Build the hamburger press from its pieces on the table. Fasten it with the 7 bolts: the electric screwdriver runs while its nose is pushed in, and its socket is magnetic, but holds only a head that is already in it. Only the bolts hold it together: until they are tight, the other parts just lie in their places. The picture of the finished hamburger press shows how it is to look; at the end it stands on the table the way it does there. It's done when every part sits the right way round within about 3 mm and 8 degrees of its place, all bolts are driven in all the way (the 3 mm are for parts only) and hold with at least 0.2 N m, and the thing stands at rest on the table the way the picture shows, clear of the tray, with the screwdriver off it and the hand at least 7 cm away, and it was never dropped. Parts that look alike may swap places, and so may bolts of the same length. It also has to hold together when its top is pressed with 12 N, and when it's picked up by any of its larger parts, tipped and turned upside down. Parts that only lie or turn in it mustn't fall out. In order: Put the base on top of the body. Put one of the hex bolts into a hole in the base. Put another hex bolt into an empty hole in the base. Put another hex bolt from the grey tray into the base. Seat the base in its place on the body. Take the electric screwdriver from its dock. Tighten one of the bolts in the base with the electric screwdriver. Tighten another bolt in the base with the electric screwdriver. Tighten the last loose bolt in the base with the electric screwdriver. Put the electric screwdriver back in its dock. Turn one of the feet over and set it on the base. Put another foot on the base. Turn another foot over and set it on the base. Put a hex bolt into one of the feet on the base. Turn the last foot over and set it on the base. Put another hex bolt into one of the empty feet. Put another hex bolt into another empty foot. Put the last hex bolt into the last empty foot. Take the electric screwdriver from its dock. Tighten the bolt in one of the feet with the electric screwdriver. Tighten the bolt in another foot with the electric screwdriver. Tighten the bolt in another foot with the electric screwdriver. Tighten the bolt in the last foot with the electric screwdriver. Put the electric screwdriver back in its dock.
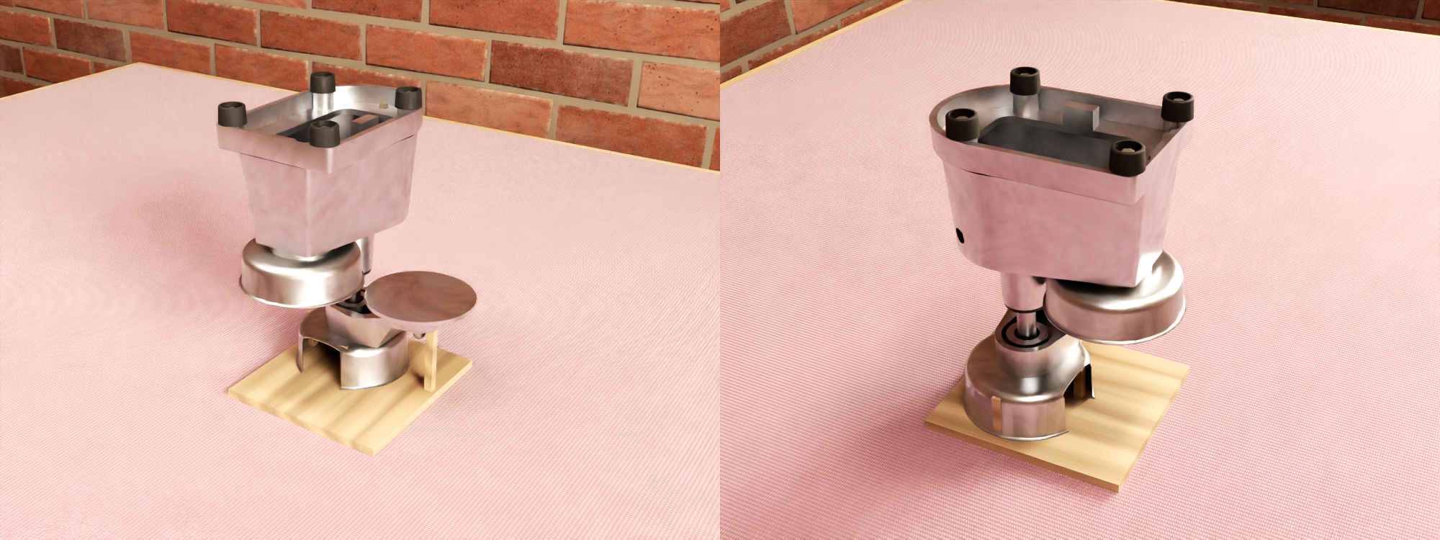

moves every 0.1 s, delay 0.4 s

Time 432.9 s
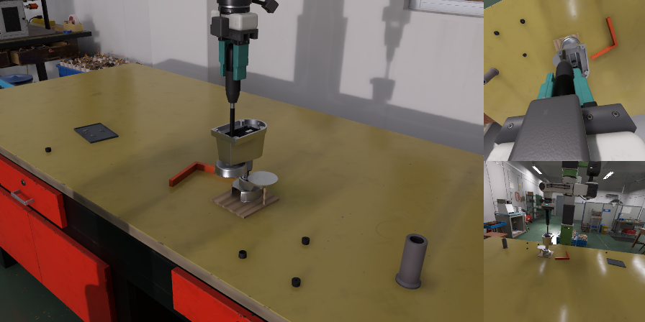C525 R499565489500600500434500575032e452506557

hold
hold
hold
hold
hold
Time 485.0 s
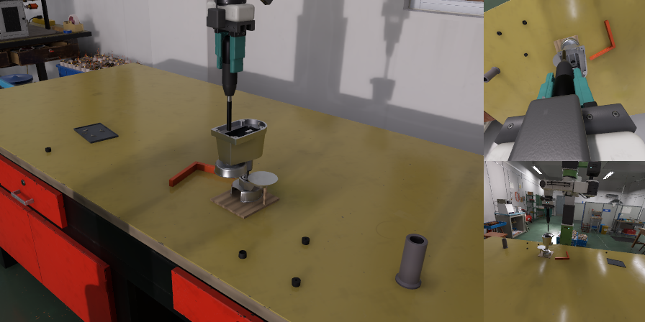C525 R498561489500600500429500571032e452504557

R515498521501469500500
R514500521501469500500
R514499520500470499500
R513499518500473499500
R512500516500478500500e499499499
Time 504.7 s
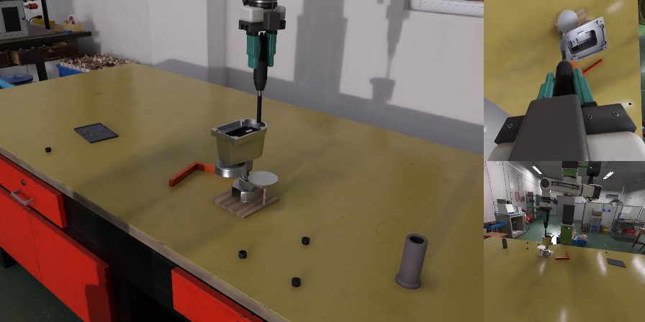C525 R515565514500600500416500446032e445508558

hold
hold
hold
hold
hold
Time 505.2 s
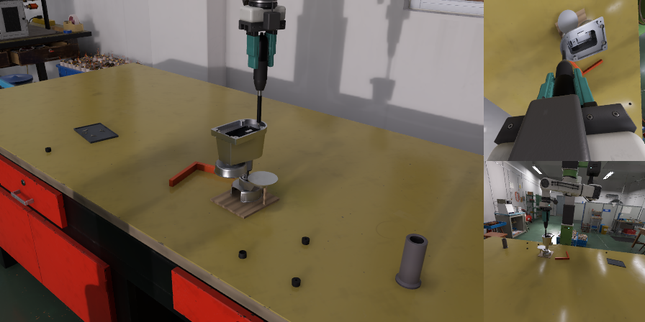C525 R515565514500600500416500446032e445508558

hold
hold
hold
hold
hold
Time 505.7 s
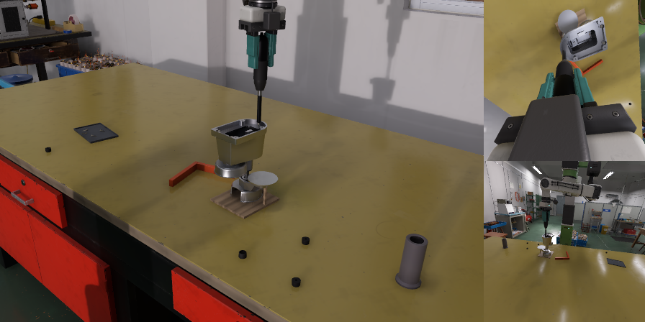C525 R515565514500600500416500446032e445508558

hold
hold
hold
hold
hold
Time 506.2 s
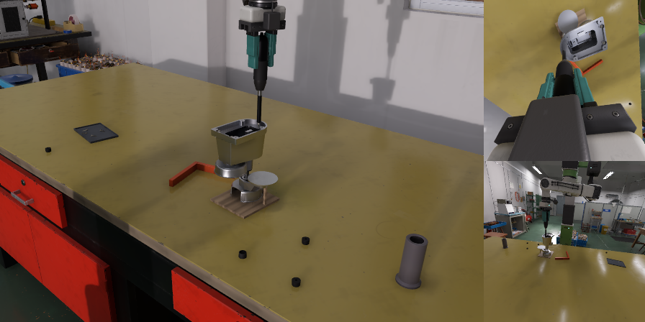C525 R515565514500600500416500446032e445508558

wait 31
R500500499
R500502499
hold
hold
hold
hold
hold
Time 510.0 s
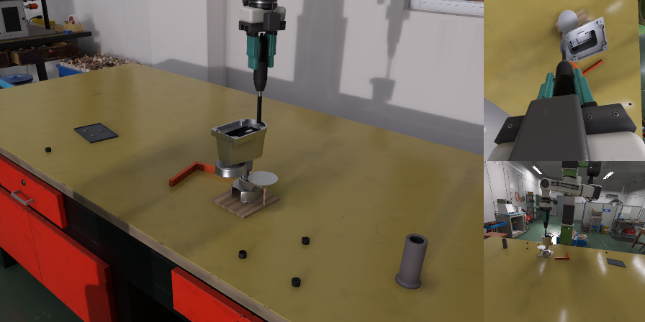C525 R515566514500600500416500446032e445508558

hold
hold
hold
hold
hold
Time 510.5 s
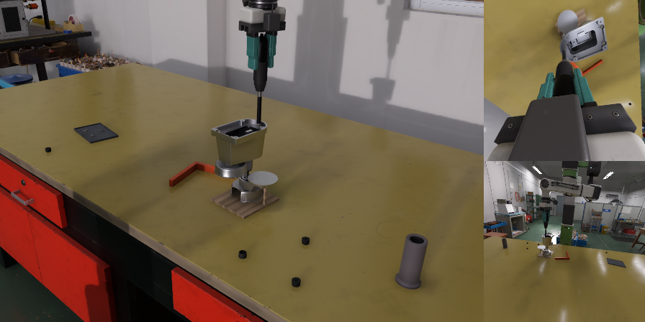C525 R515566514500600500416500446032e445508558

hold
hold
hold
hold
hold
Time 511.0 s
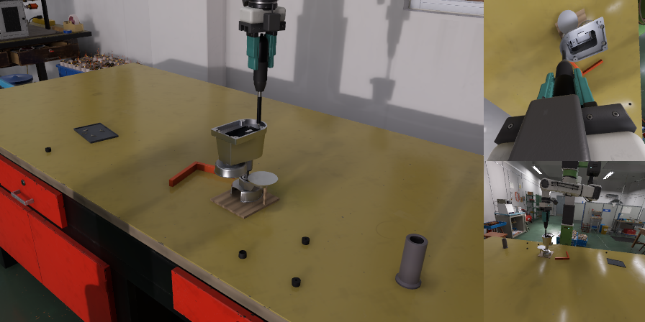C525 R515566514500600500416500446032e445508558

hold
hold
hold
hold
hold
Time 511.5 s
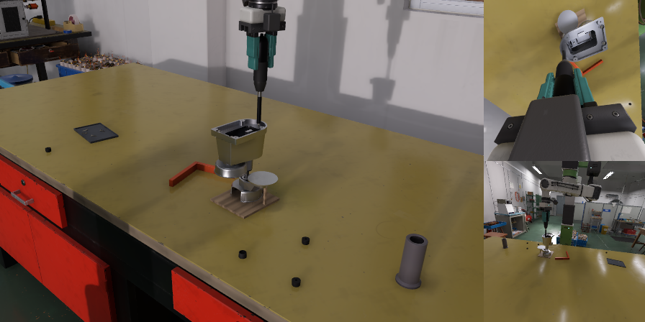C525 R515566514500600500416500446032e445508558

hold
hold
hold
hold
hold
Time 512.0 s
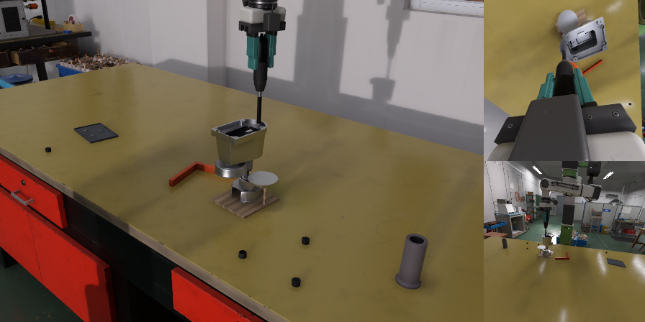C525 R515566514500600500416500446032e445508558

hold
hold
hold
hold
hold
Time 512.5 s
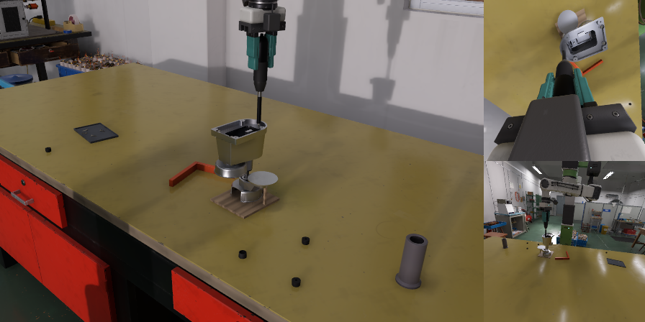C525 R515566514500600500416500446032e445508558

hold
hold
hold
hold
hold
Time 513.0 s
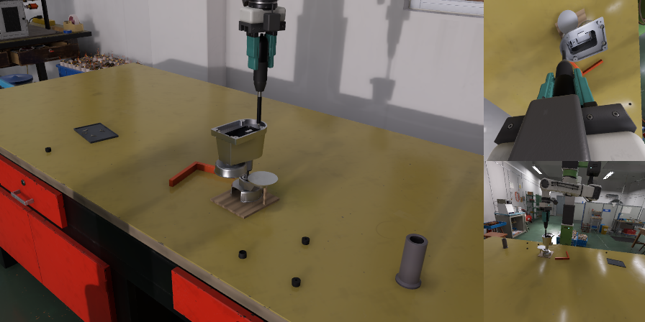C525 R515566514500600500416500446032e445508558

hold
hold
hold
hold
R499500500
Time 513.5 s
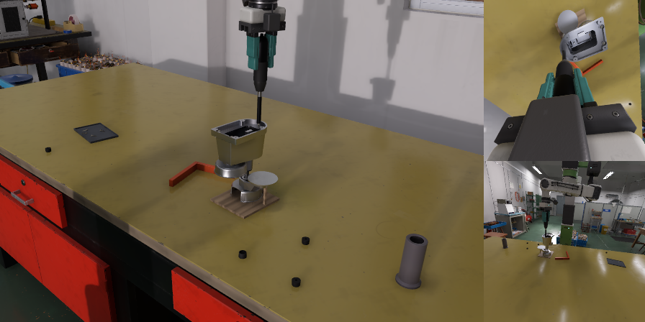C525 R515566514500600500416500446032e445508558

hold
hold
R499501500
hold
hold
R500499500
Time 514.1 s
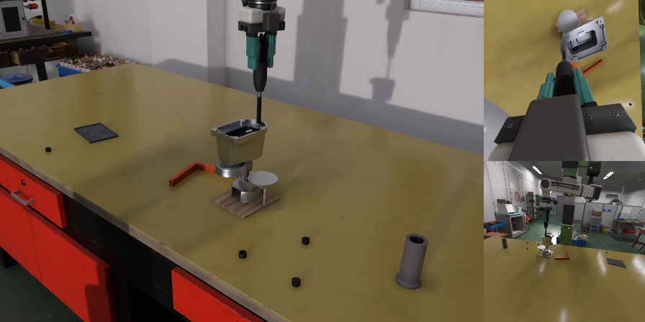C525 R514566514500600500416500446032e445508558

hold
hold
hold
hold
hold
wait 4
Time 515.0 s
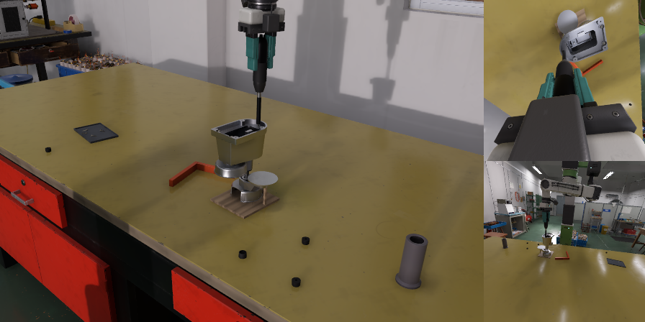C525 R514566514500600500416500446032e445509558

hold
hold
hold
hold
R500499500501500500500
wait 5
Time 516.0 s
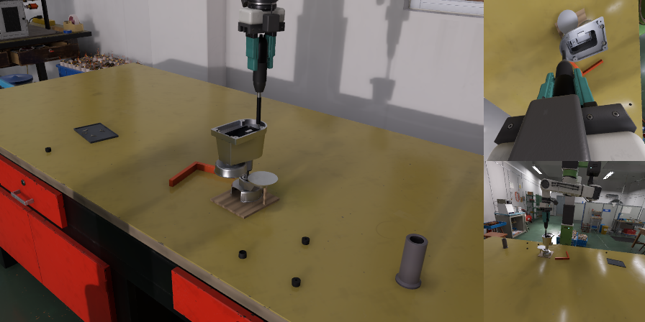C525 R514566514500600500416500446032e445509558

hold
hold
hold
hold
hold
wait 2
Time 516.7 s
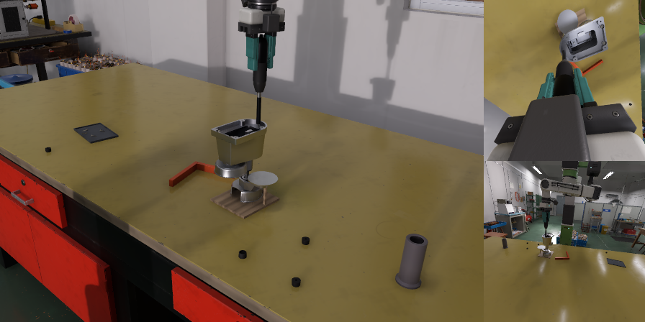C525 R514566514500600500416500446032e445509558

hold
hold
hold
hold
hold
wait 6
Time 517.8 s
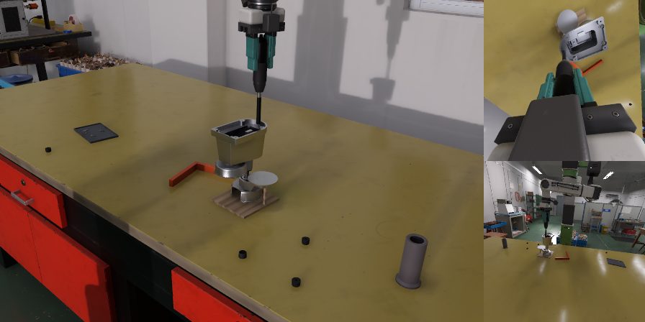C525 R514566514500600500416500446032e445509558

hold
hold
hold
hold
hold
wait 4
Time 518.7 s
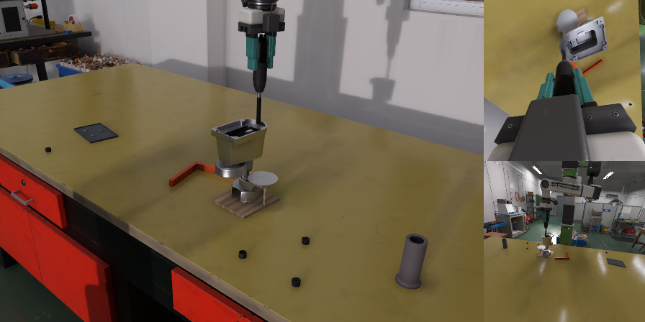C525 R514566514500600500416500446032e445509558

hold
hold
hold
hold
hold
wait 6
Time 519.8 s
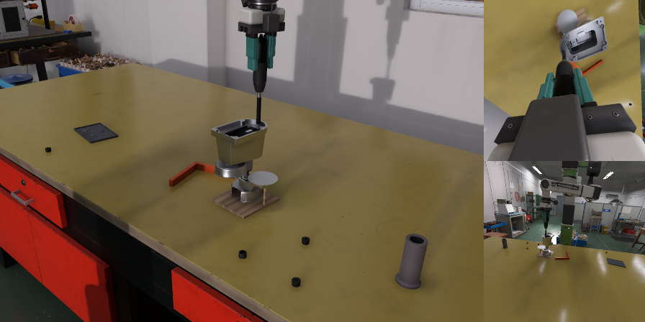C525 R514566514500600500416500446032e445509558

hold
hold
hold
hold
hold
hold
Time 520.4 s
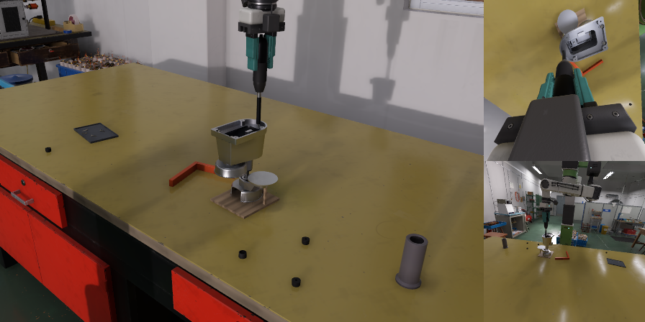C525 R514566514500600500416500446032e445509558

hold
hold
hold
hold
hold
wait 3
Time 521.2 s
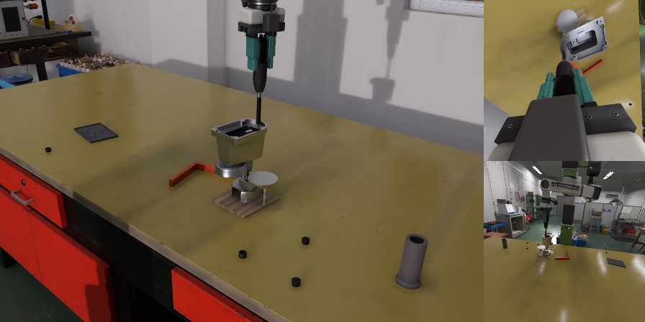C525 R514566514500600500416500446032e445509558

hold
hold
hold
hold
hold
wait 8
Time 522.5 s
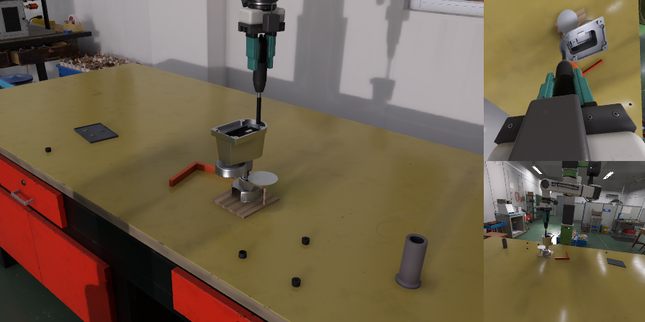C525 R514566514500600500416500446032e445509558

hold
hold
hold
hold
hold
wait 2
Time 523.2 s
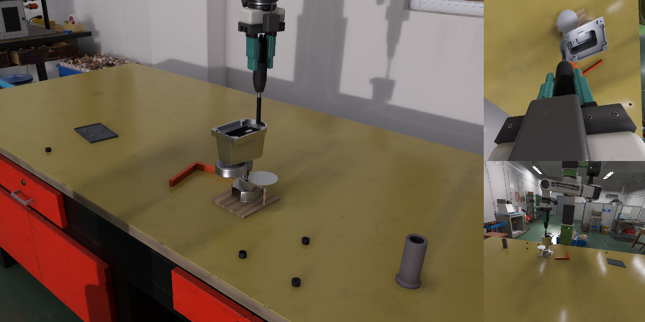C525 R514566514500600500416500446032e445509558

hold
hold
hold
hold
hold
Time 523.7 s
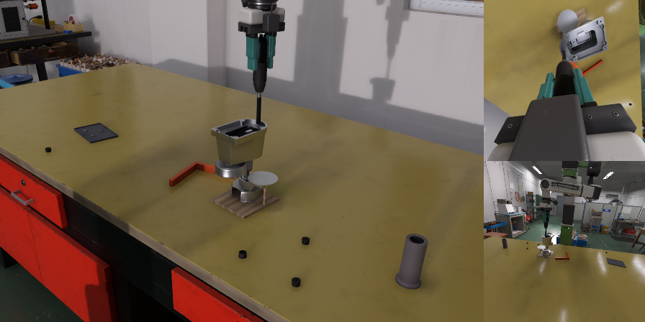C525 R514566514500600500416500446032e445509558

hold
hold
hold
hold
hold
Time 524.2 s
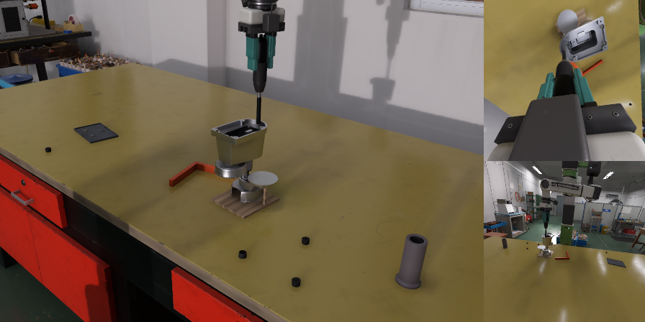C525 R514566514500600500416500446032e445509558

hold
hold
hold
hold
hold
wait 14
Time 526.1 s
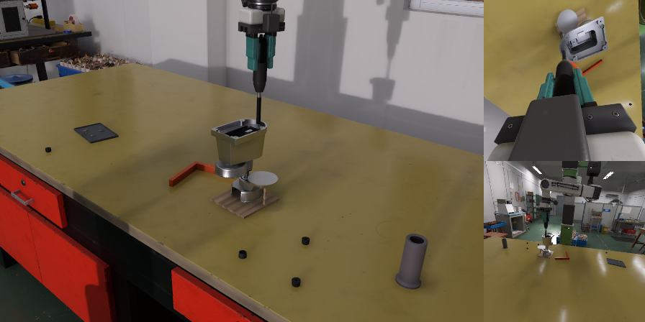C525 R514566514500600500416500446032e445509558

hold
hold
hold
hold
hold
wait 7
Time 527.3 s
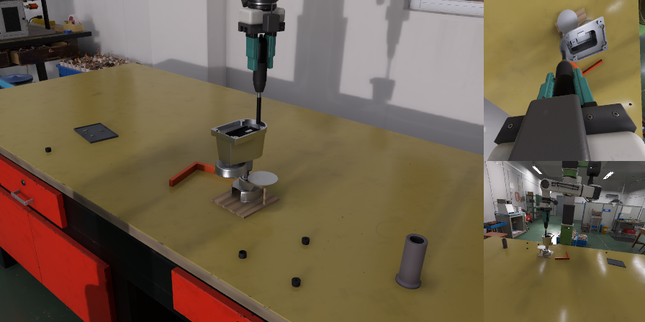C525 R514566514500600500416500446032e445509558

hold
hold
hold
hold
hold
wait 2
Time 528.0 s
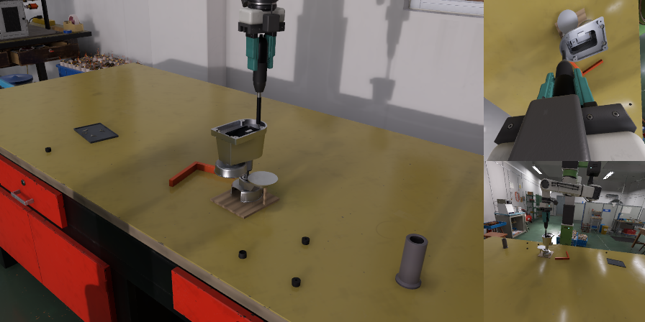C525 R514566514500600500416500446032e445509558

hold
hold
hold
hold
hold
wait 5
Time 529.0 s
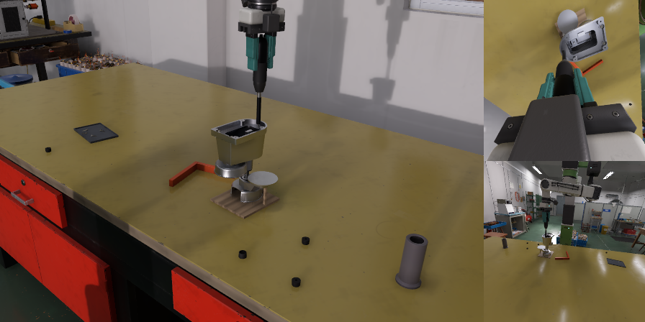C525 R514566514500600500416500446032e445509558

hold
hold
hold
hold
hold
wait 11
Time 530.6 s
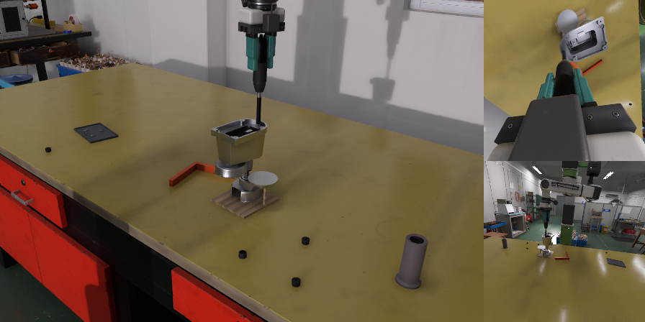C525 R514566514500600500416500446032e445509558

hold
hold
hold
hold
hold
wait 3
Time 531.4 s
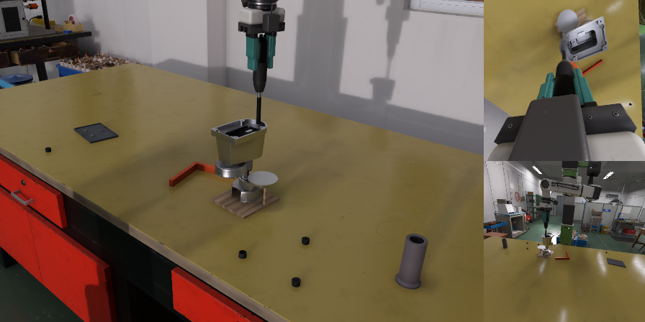C525 R514566514500600500416500446032e445509558

hold
hold
hold
hold
hold
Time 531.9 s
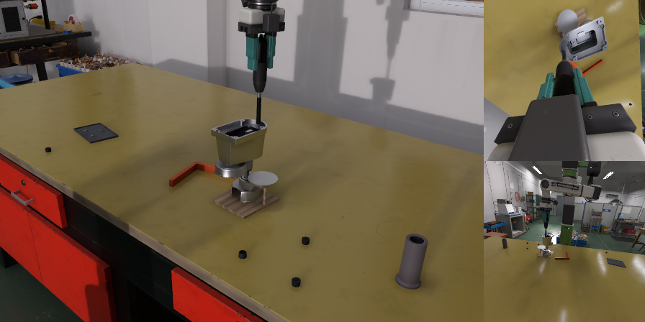C525 R514566514500600500416500446032e445509558

hold
hold
hold
hold
hold
hold
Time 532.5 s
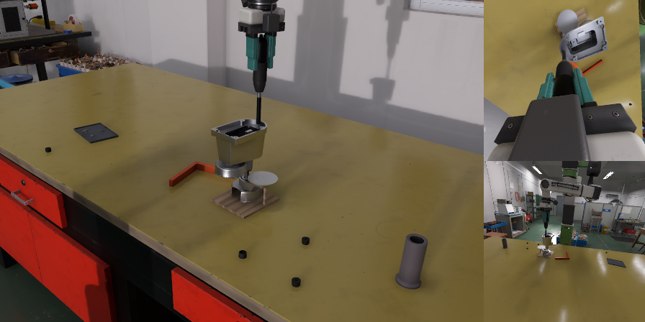C525 R514566514500600500416500446032e445509558

hold
hold
hold
hold
hold
hold
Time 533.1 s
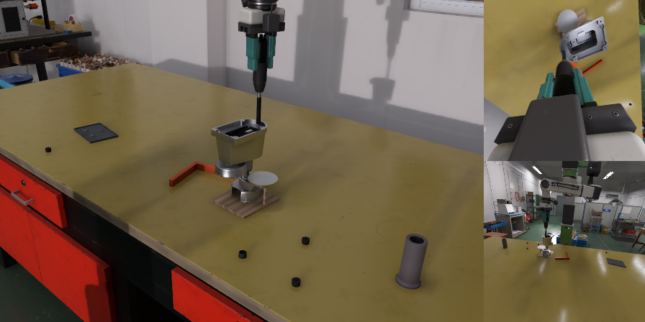C525 R514566514500600500416500446032e445509558

hold
hold
hold
hold
hold
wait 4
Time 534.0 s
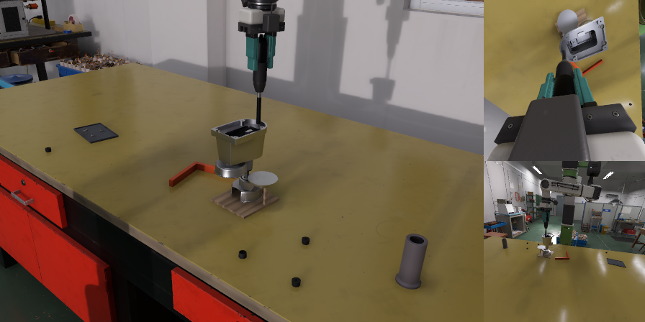C525 R514566514500600500416500446032e445509558

hold
hold
hold
hold
hold
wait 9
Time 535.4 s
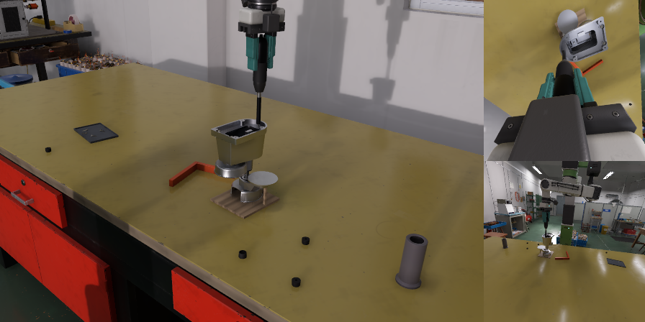C525 R514566514500600500416500446032e445509558

hold
hold
hold
hold
hold
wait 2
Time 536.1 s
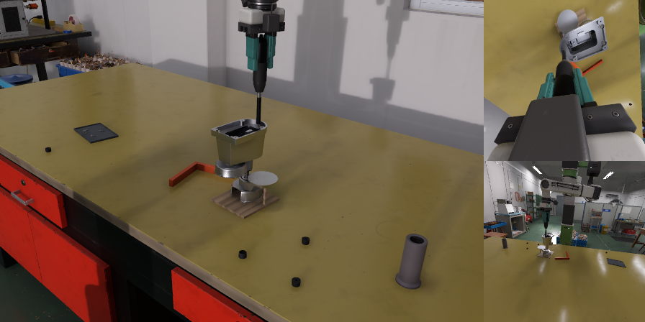C525 R514566514500600500416500446032e445509558

hold
hold
hold
hold
hold
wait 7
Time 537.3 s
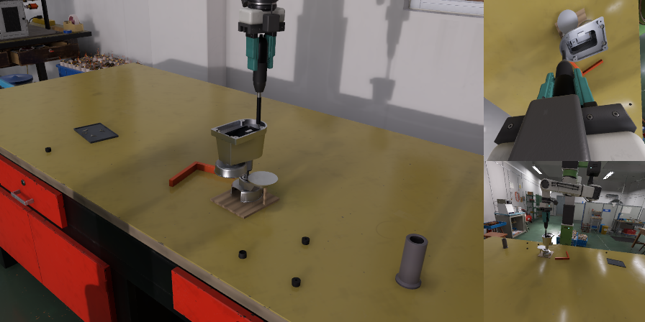C525 R514566514500600500416500446032e445509558

hold
hold
hold
hold
hold
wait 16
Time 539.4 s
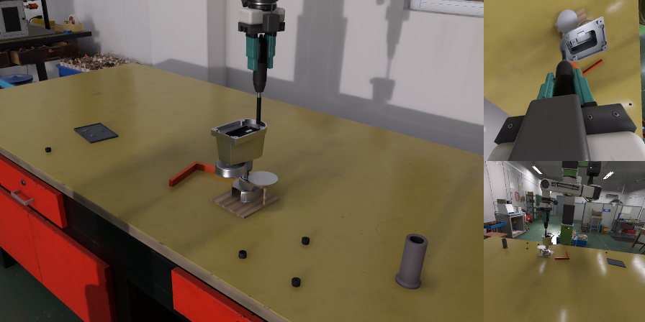C525 R514566514500600500416500446032e445509558

hold
hold
hold
hold
hold
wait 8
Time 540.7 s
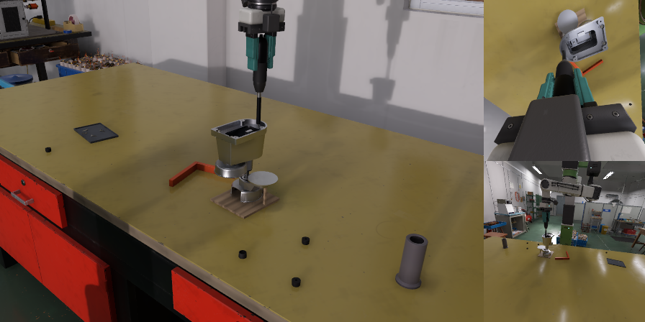C525 R514566514500600500416500446032e445509558

hold
hold
hold
hold
hold
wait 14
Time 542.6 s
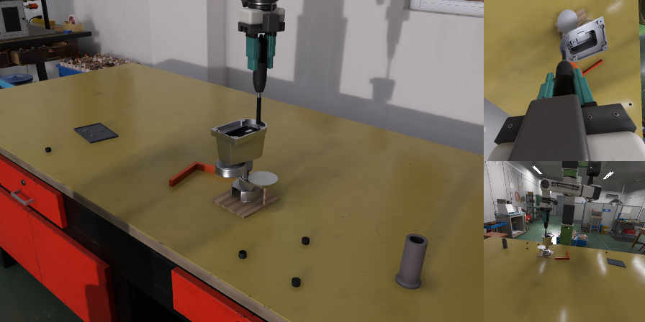C525 R514566514500600500416500446032e445509558

hold
hold
hold
hold
hold
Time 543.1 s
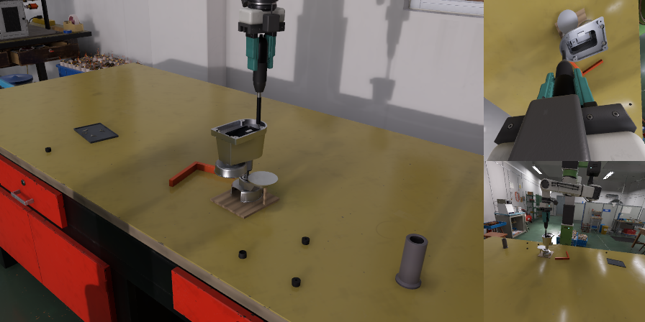C525 R514566514500600500416500446032e445509558

hold
hold
hold
hold
hold
hold
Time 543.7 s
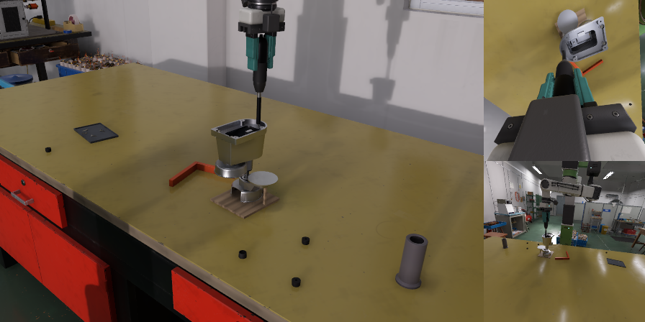C525 R514566514500600500416500446032e445509558

hold
hold
hold
hold
hold
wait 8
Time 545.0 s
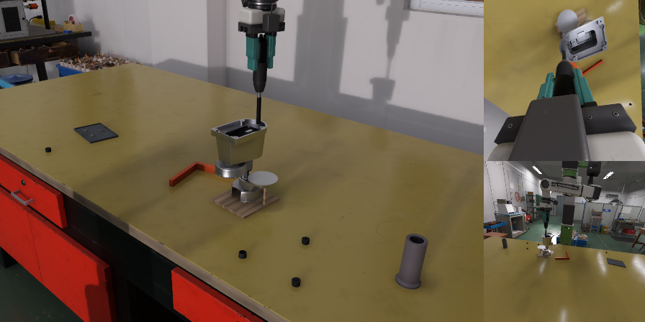C525 R514566514500600500416500446032e445509558

hold
hold
hold
hold
hold
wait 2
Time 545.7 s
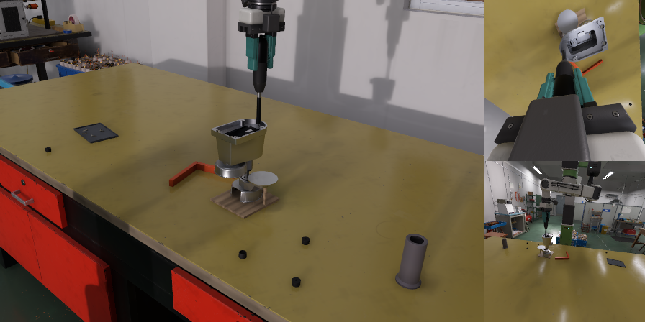C525 R514566514500600500416500446032e445509558

hold
hold
hold
hold
hold
hold
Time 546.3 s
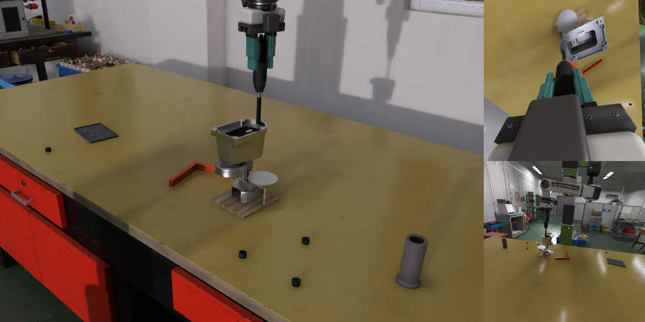C525 R514566514500600500416500446032e445509558

hold
hold
hold
hold
hold
